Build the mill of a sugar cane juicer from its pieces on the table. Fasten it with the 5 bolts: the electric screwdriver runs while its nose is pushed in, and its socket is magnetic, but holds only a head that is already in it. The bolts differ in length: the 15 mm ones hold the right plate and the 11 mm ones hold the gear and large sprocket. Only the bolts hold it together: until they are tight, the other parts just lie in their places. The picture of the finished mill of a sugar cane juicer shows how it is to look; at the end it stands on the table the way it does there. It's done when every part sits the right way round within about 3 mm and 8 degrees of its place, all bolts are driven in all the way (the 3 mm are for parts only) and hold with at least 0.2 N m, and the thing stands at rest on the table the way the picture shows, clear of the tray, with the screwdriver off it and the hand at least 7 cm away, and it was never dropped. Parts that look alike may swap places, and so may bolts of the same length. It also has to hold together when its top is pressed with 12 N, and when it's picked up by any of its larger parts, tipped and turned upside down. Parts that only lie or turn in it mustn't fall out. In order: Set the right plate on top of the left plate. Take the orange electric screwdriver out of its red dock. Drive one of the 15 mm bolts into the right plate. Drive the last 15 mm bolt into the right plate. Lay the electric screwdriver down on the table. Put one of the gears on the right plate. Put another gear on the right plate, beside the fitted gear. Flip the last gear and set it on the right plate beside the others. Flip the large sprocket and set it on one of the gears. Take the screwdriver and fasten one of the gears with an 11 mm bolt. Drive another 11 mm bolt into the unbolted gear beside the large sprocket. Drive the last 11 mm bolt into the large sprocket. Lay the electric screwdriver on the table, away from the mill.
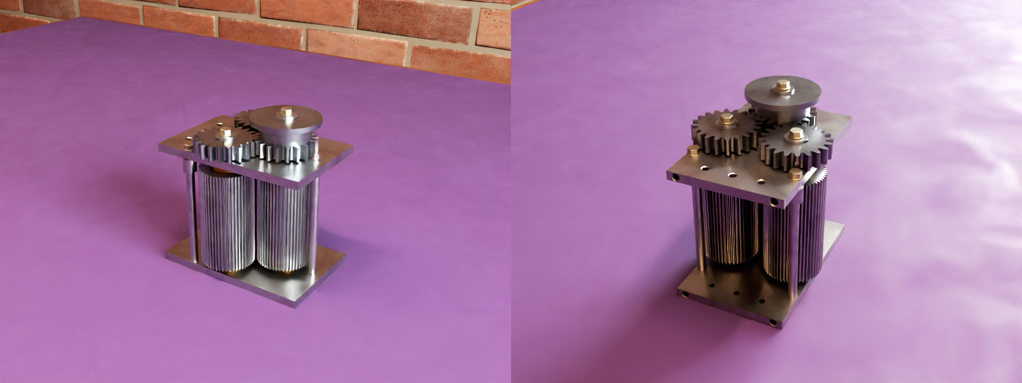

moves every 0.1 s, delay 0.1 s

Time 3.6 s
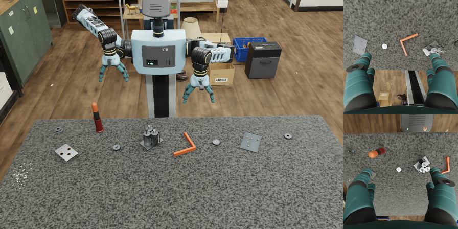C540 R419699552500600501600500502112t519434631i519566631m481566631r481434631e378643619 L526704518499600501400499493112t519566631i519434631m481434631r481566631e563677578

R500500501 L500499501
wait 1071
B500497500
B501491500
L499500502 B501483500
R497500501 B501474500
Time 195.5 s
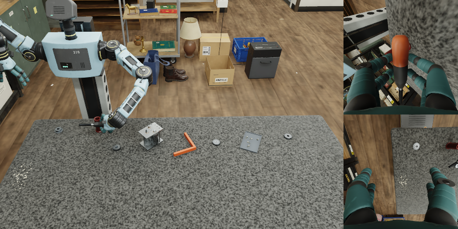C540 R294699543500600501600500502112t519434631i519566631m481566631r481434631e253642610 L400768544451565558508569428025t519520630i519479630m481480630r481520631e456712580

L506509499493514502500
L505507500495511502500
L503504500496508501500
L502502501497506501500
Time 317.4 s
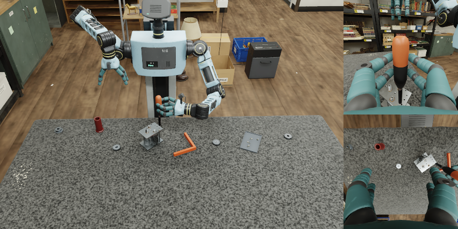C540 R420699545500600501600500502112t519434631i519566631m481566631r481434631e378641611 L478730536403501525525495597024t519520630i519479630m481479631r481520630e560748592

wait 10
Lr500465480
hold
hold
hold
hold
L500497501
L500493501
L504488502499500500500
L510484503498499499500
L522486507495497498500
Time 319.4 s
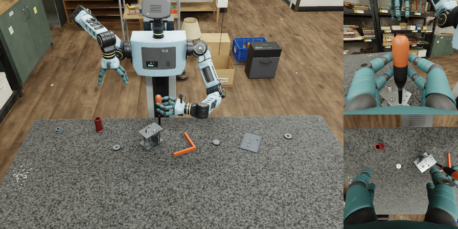C540 R420699545500600501600500502112t519434631i519566631m481566631r481434631e378641611 L478728536403501525525495597024t519520630i519479630m481479631r481520630e560748592

L535491511491495496500
L547499514488494494500
L553505516485493491500
L556511516484492490500e541489537
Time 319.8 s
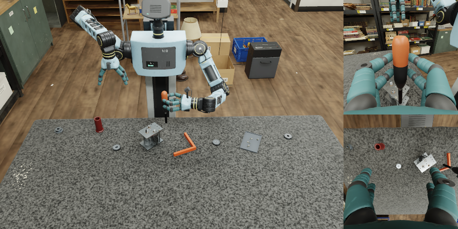C540 R420699545500600501600500502112t519434631i519566631m481566631r481434631e378641612 L488725539402507520520502598024t519520630i519479630m481479631r481520630e568747596

L556515517483492489500
L557518517482492488500
L557520518482493487500
L556522520482494487500
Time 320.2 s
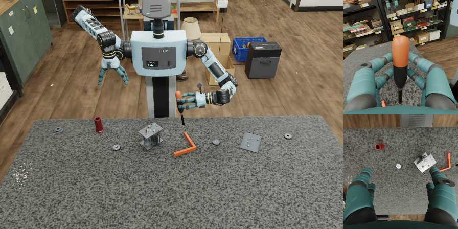C540 R420699545500600501600500502112t519434631i519566631m481566631r481434631e378641611 L508730543403522507511519597024t519520630i519479630m481479631r481520630e581743610

L555524522483495487500
L555526522483496486500
L555528522483496486500
L555529520483496485500
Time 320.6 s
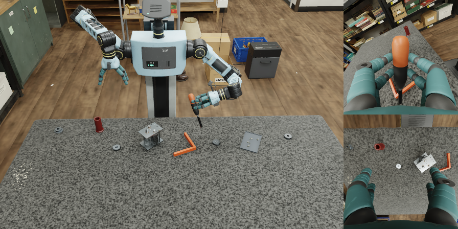C540 R420699545500600501600500502112t519434631i519566631m481566631r481434631e378641611 L530740550408538492508540591024t519520630i519479630m481479630r481520630e588739631

L555530518483496485500
L553530517484496484500
L551531517485497484500
L549532517485496483500
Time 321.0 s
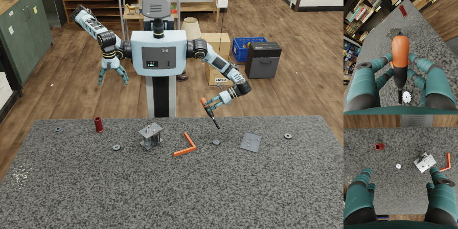C540 R420699545500600501600500502112t519434631i519566631m481566631r481434631e378641611 L546749555415549479511554583024t519520630i519479630m481479630r481520630e586740642

L548533515485496483500
L545535513487496483500
L540537509489496484500
L531537504492497487500
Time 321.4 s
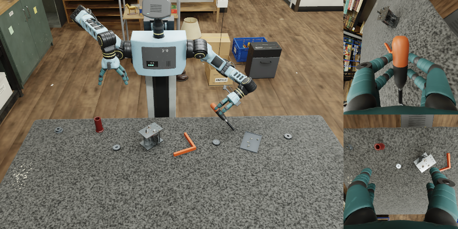C540 R420699545500600501600500502112t519434631i519566631m481566631r481434631e378641611 L563760560427559466518565574024t519520630i519479630m481479630r481520630e581742651

L522534499495498491500
L513529496t499478491
L507523496
L504517498
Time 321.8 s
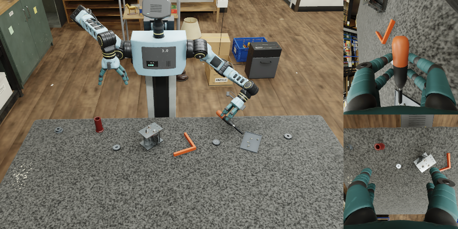C540 R420699545500600501600500502112t519434631i519566631m481566631r481434631e378641611 L572772560435564460524568569024t519520630i519479630m481480630r481520630e578743653

L502512499t500478491i500535481
L501507500
hold
hold
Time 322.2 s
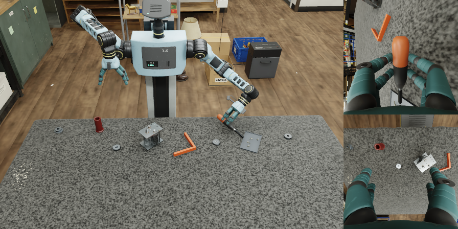C540 R420699545500600501600500502112t519434631i519566631m481566631r481434631e378641611 L573777559435565460525568570024t518520630i519479630m481479630r481520630e578744652

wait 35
Li500536480
hold
hold
hold
hold
hold
hold
hold
hold
L500499500
L500499499499499500500
L501500497
L503501496499498500500
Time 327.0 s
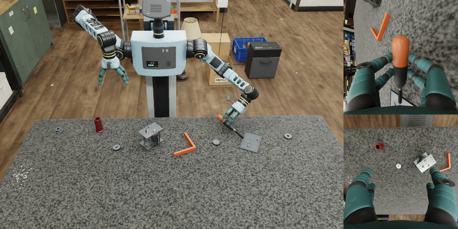C540 R420699545500600501600500502112t519434631i519566631m481566631r481434631e378641611 L574778558436565460524568570024t519520630i519480630m481479630r481520630e578744652

L505502494499498500500
L507503492498498500500
L507503492498498500500
L505502493
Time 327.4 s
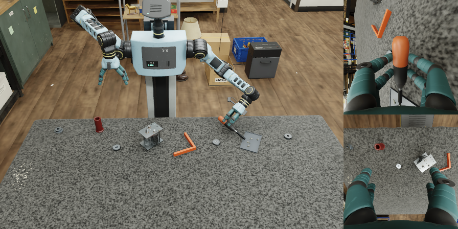C540 R420699545500600501600500502112t519434631i519566631m481566631r481434631e378641611 L575779556436564457523568569024t519520630i519480630m481479630r481520630e578745650

L503501495499499500500
L502500496499499500500
hold
L501500499
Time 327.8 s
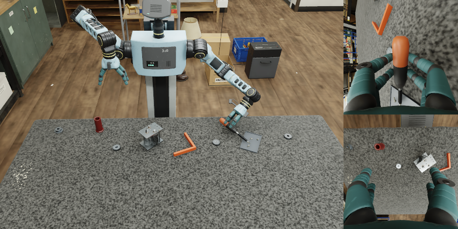C540 R420699545500600501600500502112t519434631i519566631m481566631r481434631e378641611 L577780554437563456522569569024t519520630i519480630m481479630r481520630e579745648

L501500499
L501500499
L501500499
L501499499
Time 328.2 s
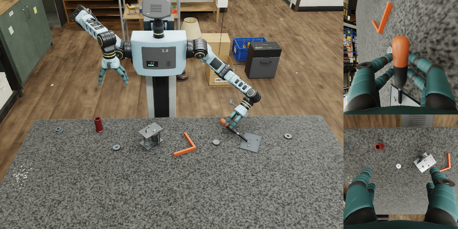C540 R420699545500600501600500502112t519434631i519566631m481566631r481434631e378641611 L577780553437563455521570569024t519520630i519480630m481479630r481520630e579745648

L502499499
hold
L502499500
L501499499
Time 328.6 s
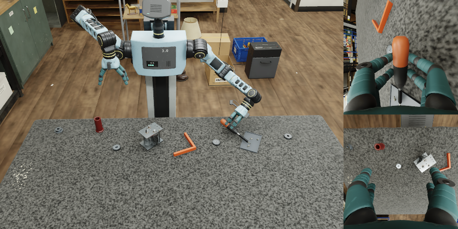C540 R420699545500600501600500502112t519434631i519566631m481566631r481434631e378641611 L578780552437563455521570569024t519520630i519480630m481479630r481520630e579745647

L501500499
L501500499
L501499500
L501497501
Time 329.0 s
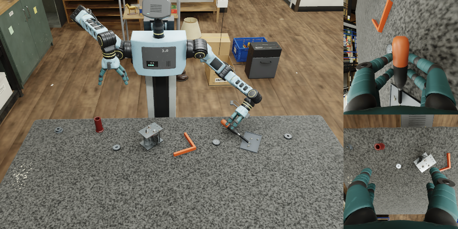C540 R420699545500600501600500502112t519434631i519566631m481566631r481434631e378641611 L579781552437563455521570569024t518520630i519480630m481479630r481520630e579745646

L499496501r500465481
L497496502
L495496504
L492495507
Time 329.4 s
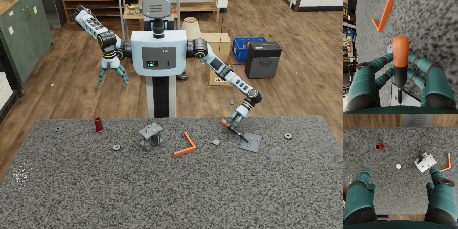C540 R420699545500600501600500502112t519434631i519566631m481566631r481434631e378641611 L579780552437563455521570569024t519520630i519480630m481480630r481520630e580745646

L490494509
L488493509
L490495509
L493496507
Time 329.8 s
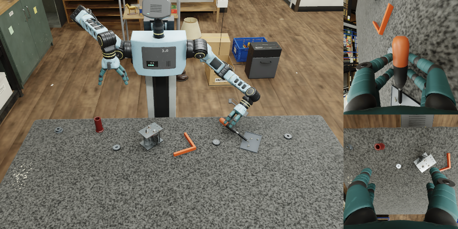C540 R420699545500600501600500502112t519434631i519566631m481566631r481434631e378641611 L576779554437563455521570569024t519520630i519480630m481480630r481520630e578745649

L496497505
hold
hold
hold
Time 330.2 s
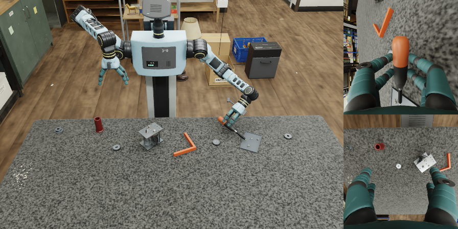C540 R420699545500600501600500502112t519434631i519566631m481566631r481434631e378641611 L574778556437563455521570569024t519520630i519480630m481480630r481520630e577745651

hold
hold
hold
hold
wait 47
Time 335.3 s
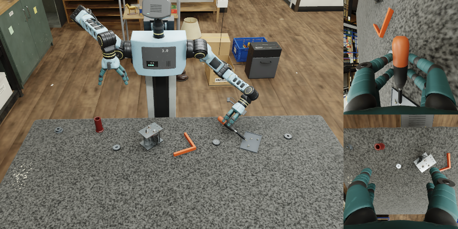C540 R420699545500600501600500502112t519434631i519566631m481566631r481434631e378641611 L574778556437563455521570569024t519520630i519480630m481480630r481520630e577745651

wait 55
Lm500536479
L499496501
L499492501
L498484502
L497477502500500501500
L491469501502501503500
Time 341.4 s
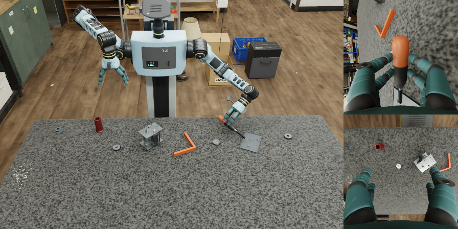C540 R420699545500600501600500502112t519434631i519566631m481566631r481434631e378641611 L574775556437563455521570569024t519520630i519480630m481480630r481520630e577745651

L482463499506502505500
L469459496509503508500e515490489
L459458495511504510500
L451459494513505512500
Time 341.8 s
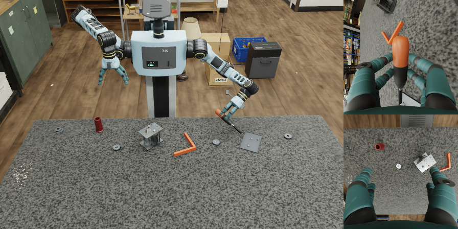C540 R420698545500600501600500502112t519434631i519566631m481566631r481434631e378641611 L567763555432562461518566573024t519520630i519480630m481480630r481520630e581743650

L447461494514506513500
L445461494514506513500
L444461494514506513500
L445462494515506513500
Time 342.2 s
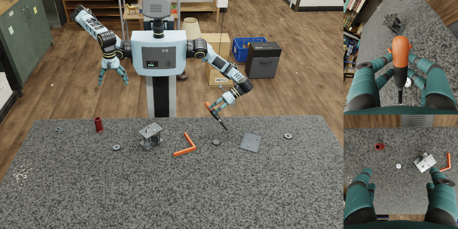C540 R420699545500600501600500502112t519434631i519566631m481566631r481434631e378641611 L546748552420556478514554583024t518520630i519480630m481480630r481520630e587739639

L445464494515506513500
L445466494515506513500
L444468494515505513500
L442470494515505512500m500536480
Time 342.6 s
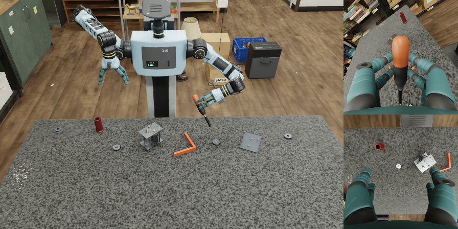C540 R420699545500600501600500502112t519434631i519566631m481566631r481434631e378641611 L530738551413548491514541590024t518520630i519480630m481480630r481520630e590737630

L440473496515505512500
L439474496515505512500
L438474496515505513500
L437475495515505513500
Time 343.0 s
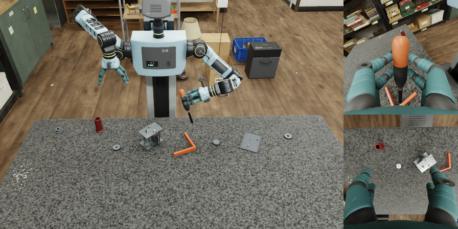C540 R420699545500600501600500502112t519434631i519566631m481566631r481434631e378641611 L509729549407536505515526595024t518520630i519480630m481480630r481520630e588738615

L435477494515505512500
L435480494516506512500
L436483493516506513500
L438489494516505513500
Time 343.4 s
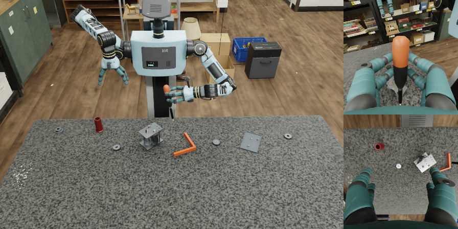C540 R420699545500600501600500502112t519434631i519566631m481566631r481434631e378641611 L487722547404521517519510598024t518520630i519480630m481480630r481520630e577742601

L441497496516505512500
L452508499512504510500
L468520501508502506500
L484525501
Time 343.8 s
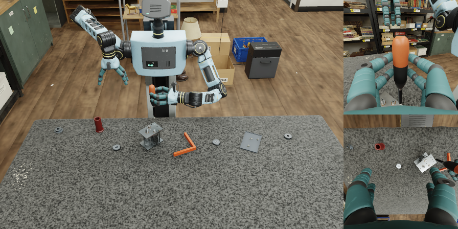C540 R420699545500600501600500502112t519434631i519566631m481566631r481434631e378641611 L469721546403504526525497597024t518520630i519480630m481480630r481520630e562747592

L494523501
L499517501500500501500
L500512501
L500507501
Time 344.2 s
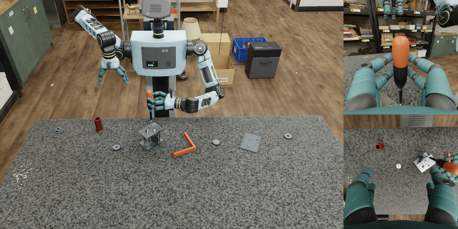C540 R420699545500600501600500502112t519434631i519566631m481566631r481434631e378641611 L466729546403502526525495597024t518520630i519480630m481480630r481520630e559750594

hold
hold
hold
hold
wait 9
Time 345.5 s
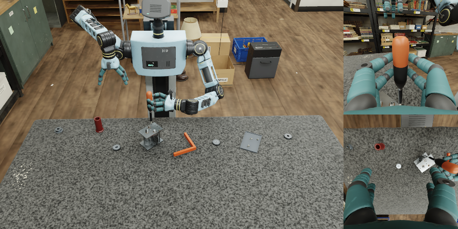C540 R420699545500600501600500502112t519434631i519566631m481566631r481434631e378641611 L466730546403502526526495597024t518520630i519480630m481480630r481520630e558750595

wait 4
Li499536479
Li499536479m499535480
Lm499535480
Lm499535480
Lm499535480
Lm499535480
Lm499535480
Lm499535480
Lm499535480r499465480
Lm499535480r499465480
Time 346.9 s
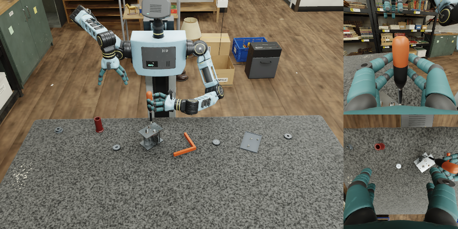C540 R420699545500600501600500502112t519434631i519566631m481566631r481434631e378641611 L466730546403502526526495597024t518520630i519480630m481480630r481520630e558750595

Lm499535480r499465480
Lm499535480
Lm499535480r499465480
Lm499535480r499465480
Lm499535480r499465480
Lm499535480r499465480
Lm499535480r499465480
Lm499535480r499465480
Lm499535480r499465480
Lm499535480r499465480
Lm499535480r499465480
Lm499535480r499465480
Lm499535480r499465480
Lm499535480r499465480
Lm499535480r499465480
Lm499535480r499465480
Lm499535480r499465480
Lm499535480r499465480
Lm499535480r499465480
Lm499535480r499465480
Lm499535480r499465480
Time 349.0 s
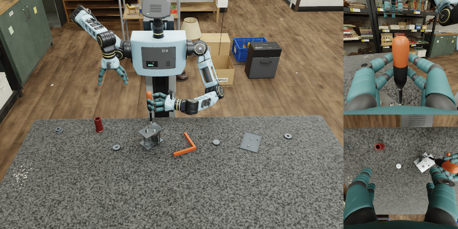C540 R420699545500600501600500502112t519434631i519566631m481566631r481434631e378641611 L466730546403502526526495597024t518520630i519480630m481480630r481520630e558750595

Lm499535480r499465480
Lm499535480r499465480
Lm499535480r499465480
Li499535479m499535480r499465480
Li499535479m499535480r499465480
Li499535480m499535481r499465481
Li499535480m499535481r499465480
Li499535480m499535481r499465480
Li499535480m499535481r499465480
Li499535480m499535481r499465480
Li499535480m499535481r499465480
Li499535480m499535481r499465480
Li499535480m499535481r499465480
Li499535480m499535481r499465480
Li499535480m499535481r499465480
Li499535480m499535481r499465480
Li499535480m499535481r499465480
Li499535480m499535481r499465480
Li499535480m499535481r499465480
Li499535480m499535481r499465480
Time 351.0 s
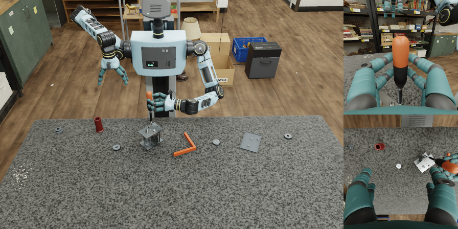C540 R420699545500600501600500502112t519434631i519566631m481566631r481434631e378641611 L466730546403502526526495597024t518520630i519480630m481480630r481520630e558750595

Li499535480m499535481r499465480
Li499535480m499535481r499465480
Li499535480m499535481r499465480
Li499535480m499535481r499465480
Li499535480m499535481r499465480
Li499535480m499535481r499465480
Li499535480m499535481r499465480
Li499535480m499535481r499465480
Li499535480m499535481r499465480
Li499535480m499535481r499465480
Li499535480m499535481r499465480
Li499535480m499535481r499465480
Li499535480m499535481r499465480
Li499535480m499535481r499465480
Li499535480m499535481r499465480
Li499535480m499535481r499465480
Li499535480m499535481r499465480
Li499535480m499535481r499465480
Li499535480m499535481r499465480
Li499535480m499535481r499465480
L500500501i499535480m499535481r499465480
L500501501t501478491i499535480m499535481r499465480
L501502500i499535480m499535481r499465480
L501503499i499535480m499535481r499465480
